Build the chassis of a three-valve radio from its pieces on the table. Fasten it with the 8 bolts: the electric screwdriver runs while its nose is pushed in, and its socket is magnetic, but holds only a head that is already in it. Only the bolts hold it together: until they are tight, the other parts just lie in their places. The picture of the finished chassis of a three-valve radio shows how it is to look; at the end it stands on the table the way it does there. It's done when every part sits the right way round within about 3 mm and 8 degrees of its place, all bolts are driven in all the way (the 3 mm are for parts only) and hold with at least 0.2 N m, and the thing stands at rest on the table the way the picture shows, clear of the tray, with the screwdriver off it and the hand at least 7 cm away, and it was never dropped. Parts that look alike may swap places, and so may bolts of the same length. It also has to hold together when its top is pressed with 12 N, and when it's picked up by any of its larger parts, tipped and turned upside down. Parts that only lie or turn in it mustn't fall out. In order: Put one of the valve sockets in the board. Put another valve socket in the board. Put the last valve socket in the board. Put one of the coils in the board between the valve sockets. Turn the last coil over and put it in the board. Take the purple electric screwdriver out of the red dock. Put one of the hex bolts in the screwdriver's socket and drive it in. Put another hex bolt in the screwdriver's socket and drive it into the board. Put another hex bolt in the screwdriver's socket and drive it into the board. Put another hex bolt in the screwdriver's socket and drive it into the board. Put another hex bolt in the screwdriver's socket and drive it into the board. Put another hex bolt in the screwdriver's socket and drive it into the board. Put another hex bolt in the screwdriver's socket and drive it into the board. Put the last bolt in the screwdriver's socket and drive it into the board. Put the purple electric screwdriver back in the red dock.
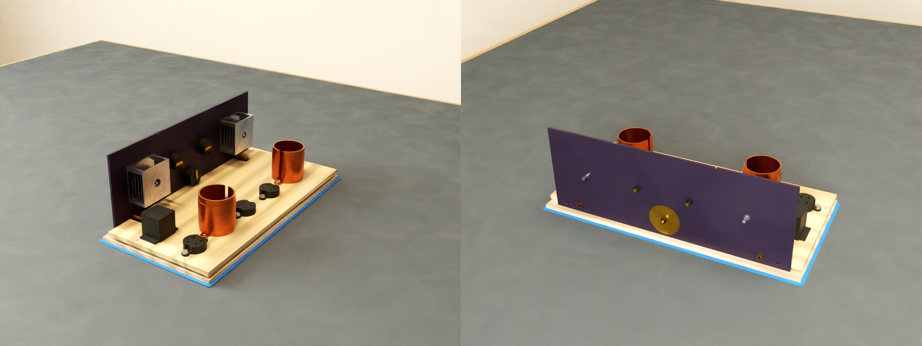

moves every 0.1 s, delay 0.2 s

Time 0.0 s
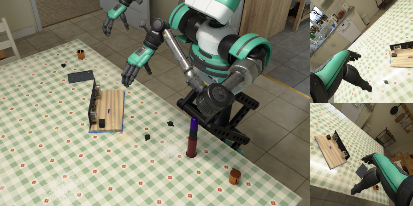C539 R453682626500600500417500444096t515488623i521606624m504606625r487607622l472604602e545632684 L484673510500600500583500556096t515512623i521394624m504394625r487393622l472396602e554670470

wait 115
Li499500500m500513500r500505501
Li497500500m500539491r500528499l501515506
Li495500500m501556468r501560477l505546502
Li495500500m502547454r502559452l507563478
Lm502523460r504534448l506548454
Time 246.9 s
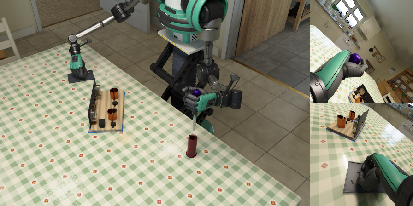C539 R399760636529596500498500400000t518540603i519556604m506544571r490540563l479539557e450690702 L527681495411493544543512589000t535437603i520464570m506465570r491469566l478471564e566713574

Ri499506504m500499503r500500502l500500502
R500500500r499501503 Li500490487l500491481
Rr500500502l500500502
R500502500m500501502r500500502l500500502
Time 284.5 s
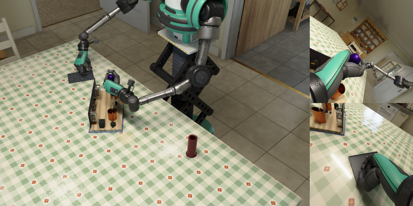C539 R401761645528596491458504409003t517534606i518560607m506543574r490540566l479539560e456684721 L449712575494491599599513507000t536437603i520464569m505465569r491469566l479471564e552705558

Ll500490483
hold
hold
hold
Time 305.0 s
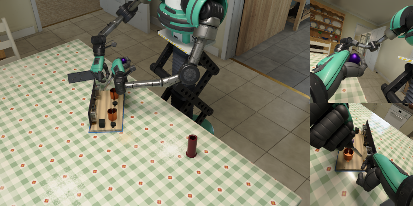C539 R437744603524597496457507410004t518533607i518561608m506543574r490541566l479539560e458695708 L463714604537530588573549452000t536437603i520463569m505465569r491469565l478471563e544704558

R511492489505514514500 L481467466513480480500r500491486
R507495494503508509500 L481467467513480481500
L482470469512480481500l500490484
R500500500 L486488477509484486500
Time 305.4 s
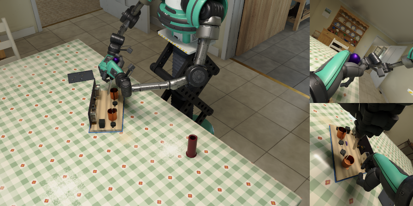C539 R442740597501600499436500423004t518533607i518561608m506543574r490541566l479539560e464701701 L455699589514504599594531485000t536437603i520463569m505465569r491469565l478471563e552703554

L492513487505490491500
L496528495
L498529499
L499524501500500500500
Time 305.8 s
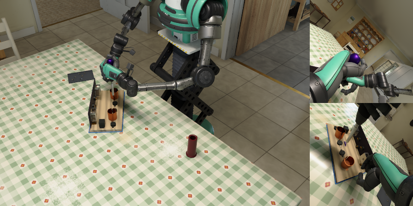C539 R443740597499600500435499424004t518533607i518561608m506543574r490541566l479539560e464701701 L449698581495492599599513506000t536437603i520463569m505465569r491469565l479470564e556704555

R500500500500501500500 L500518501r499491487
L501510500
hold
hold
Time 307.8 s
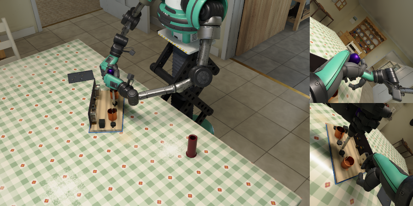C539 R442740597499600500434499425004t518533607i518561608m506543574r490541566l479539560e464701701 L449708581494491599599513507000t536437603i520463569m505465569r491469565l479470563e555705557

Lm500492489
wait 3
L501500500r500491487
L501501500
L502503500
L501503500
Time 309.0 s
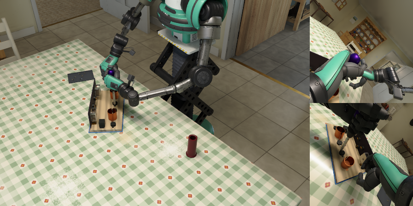C539 R442740597499600500434499425004t518533607i518561608m506543574r490541566l479539560e464701701 L449709581494491599599513507000t536437603i520463569m505465569r491469565l479470563e555705557

L500502500
L501502500l500491483e501499497
Lm501492489
L500500500
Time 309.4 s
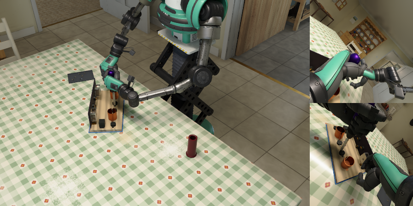C539 R442740597499600500434499425004t518533607i518561608m506543574r490541566l479539560e464701701 L449710581494491599599513507000t536437603i520463569m505465569r491469565l479470563e554705557

hold
Lm500492489
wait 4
Lr498491487l499491484
hold
Ll500490484
hold
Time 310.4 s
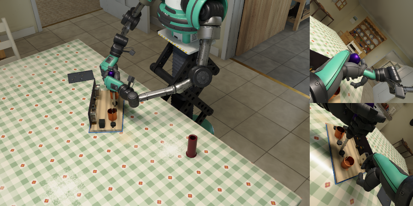C539 R442740597499600500434499425004t518533607i518561608m506543574r490541566l479539560e464702701 L449711581494491599599513507000t536437603i520463569m506465569r491469565l478471563e554705557

Lm499492489
hold
Lr499491487
hold
Lm500492489
hold
hold
hold
hold
Lr500491487
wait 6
Ll499491485
hold
Lr499491487
Lm501492489
hold
hold
R499500502t500497500i500503500 Lm500492489
R492501508499501499500 L501501500
R484504515498502498500 L501503500
R473507523497503497500 L500503501500500500500l500490485
R465509530496504497500 L500504501
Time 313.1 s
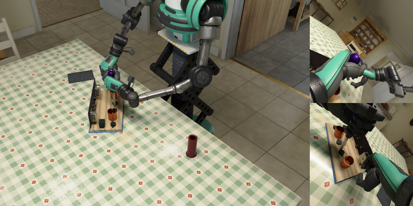C539 R440740599500600499433499425007t518531607i518563608m506543574r490541566l479539560e463700704 L449711580494491599599513507000t536437603i520463569m506465569r491469565l479471563e554705557

R460510534495504496500 L500505500501500500500r498491486
R459511534495505496500 L500505500
R459511535496505496500
R460511536496505496500 Lm499492489
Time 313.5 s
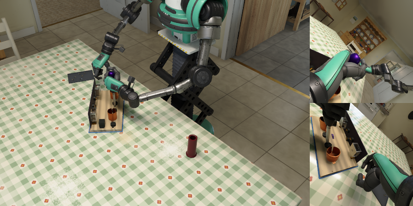C539 R426744611505600493429499429008t518531607i518564608m506543574r490541566l479539560e462693716 L449712580494491599599513507000t536437603i520463569m506465569r491469565l479470564e554705557

R460510536495505496500 L500504500
R460511535495505496500
R460511534495505496500 L500504500
R461510533496505497500
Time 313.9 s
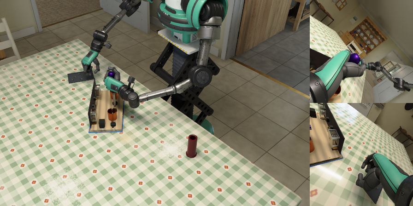C539 R409749626511598486424499434008t518531607i518564608m506543574r490541566l479539560e460686724 L449712581494491599599513507000t536437603i520463569m505465569r491469565l479470564e554705557

R465508531496504497500 Lr499491487
R470508527497504497500 Lm500492489
R474508523497503498500
R479508518498503498500
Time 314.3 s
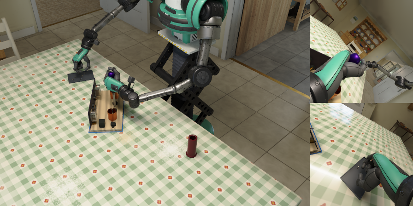C539 R394753639515597480421499439008t518531607i518564608m506543574r490541566l479539560e458682725 L449712581494491599599513507000t536437603i520463569m505465569r491469565l479470564e554705557

R487510511
R494511504 L500504500l499491484
R498508501500500500500
hold
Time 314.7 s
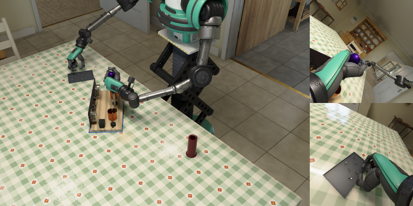C539 R386756645516596477418500442008t518531607i518564608m506543574r490541566l479539560e457683723 L449712581494491599599513507000t536437603i520463569m505465569r491469565l479470564e554705558

hold
hold
L500504500l500490484
hold
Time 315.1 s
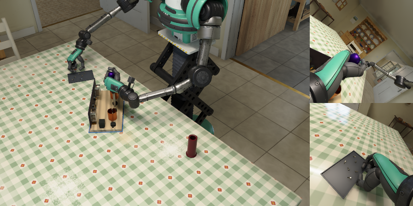C539 R386758645516596477418500442008t518531607i518564608m506543574r490541566l479539560e457683723 L449712581494491599599513507000t536437603i520463569m505465569r491469565l479471563e554705558

hold
hold
L501504500
L501504500502500500500
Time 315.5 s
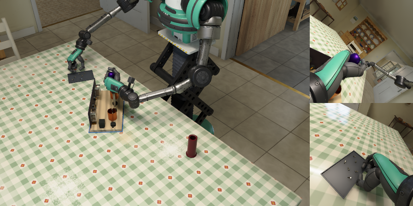C539 R386758645516596477418500442008t518531607i518564608m506543574r490541566l479539560e457683723 L449713581494492599599513507000t536437603i520463569m505465569r491469565l479470564e554706558

hold
Lr499491487
hold
hold
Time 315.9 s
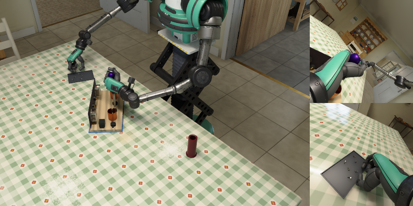C539 R386758645516596477418500442008t518531607i518564608m506543574r490541566l479539560e457683723 L449713581494491599599513507000t536437603i520463569m505465569r491469565l479470563e554706558

hold
hold
Li501491487
L500504500
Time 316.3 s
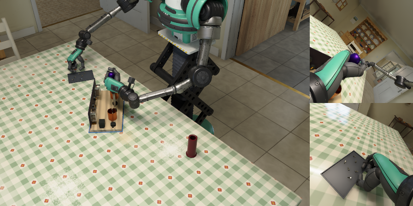C539 R386758645516596477418500442008t518531607i518564608m506543574r490541566l479539560e457683723 L449713581493491599599513508000t535436603i520463570m505464570r491469566l479471563e554706558

hold
L500503500r499491486
L500499500500500500500m500493488
L500497500
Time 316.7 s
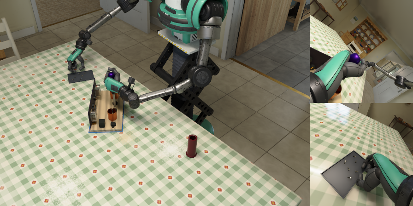C539 R386758645516596477418500442008t518531607i518564608m506543574r490541566l479539560e457683723 L449713581494491599599513507000t535436603i520463570m505464570r491469566l479471563e554706558

L500498500500500500500
hold
hold
L501499500
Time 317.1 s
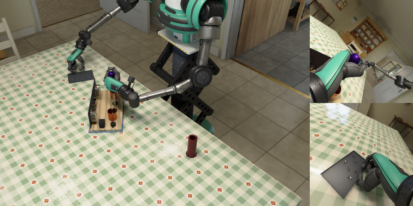C539 R386758645516596477418500442008t518531607i518564608m506543574r490541566l479539560e457683723 L449712581494492599599513508000t535436603i520463570m505464569r491469566l479471563e555706558

hold
Li501491487
hold
hold
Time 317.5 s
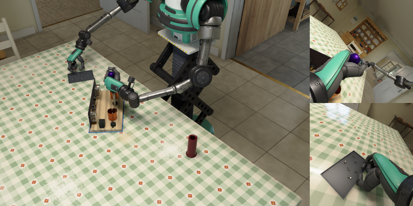C539 R386758645516596477418500442008t518531607i518564608m506543574r490541566l479539560e457683723 L449712581494491599599513507000t535436603i520463569m505465569r491469565l479470563e554706558

Ll499491485
hold
hold
hold
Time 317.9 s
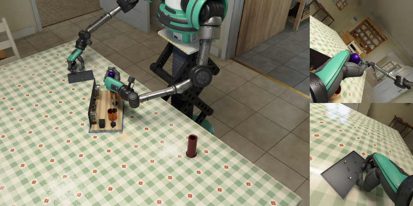C539 R386758645516596477418500442008t518531607i518564608m506543574r490541566l479539560e457683723 L449712581494491599599513507000t535436603i520463569m505465569r491469565l478470563e554706558

hold
Lr500491486
Li501491486
hold
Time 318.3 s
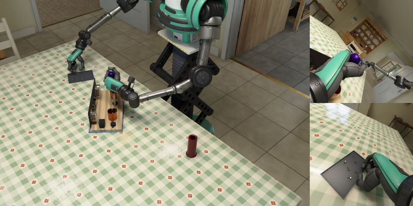C539 R386758645516596477418500442008t518531607i518564608m506543574r490541566l479539560e457683723 L449712581494491599599513507000t535436603i520463569m505465569r491469565l478470563e555706558

hold
hold
Lr499491486l500490484
hold
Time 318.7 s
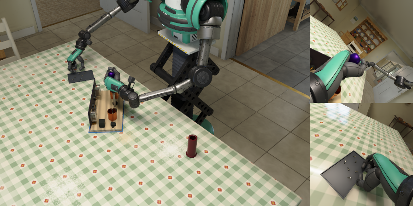C539 R386758645516596477418500442008t518531607i518564608m506543574r490541566l479539560e457683723 L449712581494491599599513508000t535436603i520463569m505465569r491469565l478470563e555706558

hold
Rt500502500i500497500
R502502497t500504498i500496498l500500499
R504504494t500509496i501491496m500500497r500500498l500500498
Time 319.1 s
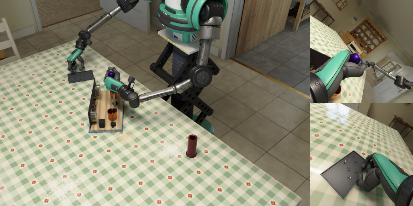C539 R386758645516596477418500442008t518531607i518564608m506543574r490541566l479539560e457683723 L449712581494491599599513508000t535436603i520463569m505465569r491469565l479470563e555706558

R504505494t501513493i502488493r500500497l500500497
R503504497t501510495i502491495m500500497
R502503499t500494503i499506503m500500502r500500502l500500502
R501501500r500500502l500500502
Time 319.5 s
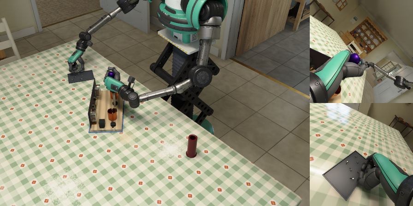C539 R387760643516596477418500442000t518541602i519554604m506543571r490541563l479539557e457685722 L449712581494491599599513507000t535436603i520463569m505465569r491469565l479470563e555706558

Lr499491486
Rr500500501l500500501
Rm500500501
R500501500
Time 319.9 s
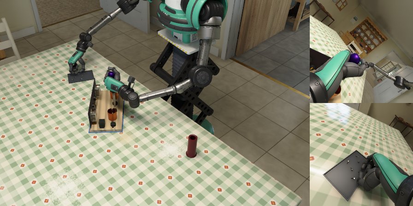C539 R387760643516596477418500442003t518534606i518561607m506543574r490541565l479539559e457685722 L449712581494491599599513507000t535436603i520463569m505465569r491469565l479470563e555706558

R500503500
R500504500 Li502491487
R500504500
hold
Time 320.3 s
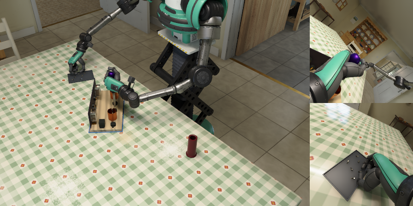C539 R387761643516596477418500442004t518533606i518561607m506543574r490540566l479539560e457685721 L449712581494491599599513507000t535436603i520463569m505465569r491469565l479470563e555706558

R500499500
hold
Li501491487
R501500501
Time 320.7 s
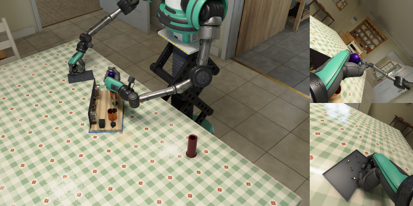C539 R387762643516596477419500442004t518533606i518561607m506543574r490540566l479539560e457686721 L449712581494491599599513507000t536436603i520463569m505465569r491469565l479470563e555706558

hold
hold
Rt500501500i500499500
Rt499505500i500496500 Lr498491486
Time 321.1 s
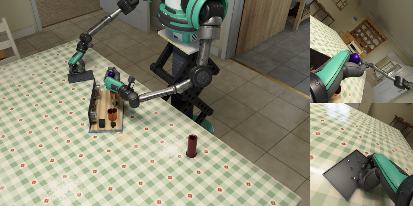C539 R387762643516596477418500442004t518533606i518561607m506543574r490540566l479539560e457686721 L449712581494491599599513508000t536436603i520463569m505465569r491469565l479470563e555706558

Ll499491484
Ri501495500
R500500500i500495500 Lr499491486
Rt500501500i500495500
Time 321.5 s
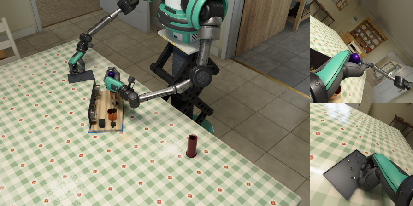C539 R387762643516596477418500442000t517537606i518558608m506543574r490540566l479539560e457686721 L449712581494491599599513508000t536436603i520463569m505465569r490469565l478470563e555706558

Rt500501500i500495500
Rt500502500 Lm501493488
Rt500503500
Rt500504500i500499500
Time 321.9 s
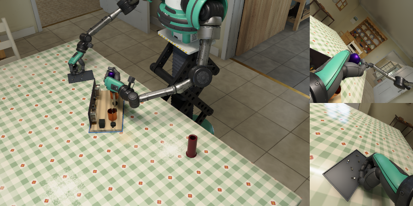C539 R387762643516596477418500442000t517538606i519552608m507543574r490540566l479539560e457686721 L449712581494491599599513508000t536436603i520463569m505465569r491469565l478471563e555706558

Rt500501499i500498498m500500499l500500499 Ll500490484
Ri501497498m500500497r500500497l500500498
Rl500500497e503504499
Rm500500497r500500497 Lm500492488r499491486
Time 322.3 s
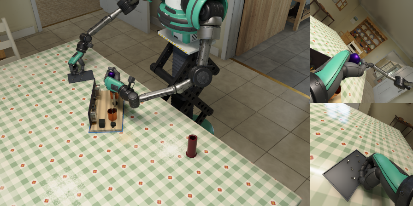C539 R387761643516596477418500442000t517539606i519552608m507543574r490540566l479539559e457686721 L449712581494491599599513507000t536436603i520463569m506465569r491469565l479470563e554706558

Rm500500497r500500498l501501498
Ri500498499r500501498l500501498
Rm500501498
Rl500500499 Lm499492488
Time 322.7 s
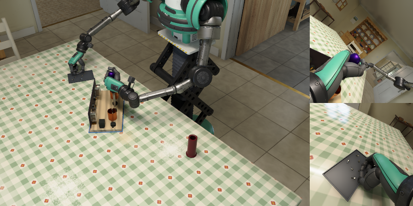C539 R387762643516596477418500442000t517539606i520551608m507543570r490540562l479540556e458687721 L449712581494491599599513507000t536436603i520463569m506465569r491469565l479470563e555706558

hold
hold
hold
hold
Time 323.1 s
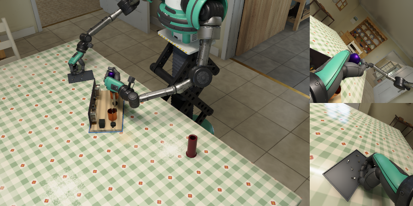C539 R387762643516596477418500442000t517538606i519551608m507544568r490541561l479540555e458687721 L449712581494491599599513507000t536436603i520463569m505465569r491469565l479470563e555706558

hold
hold
Lr500491486
hold
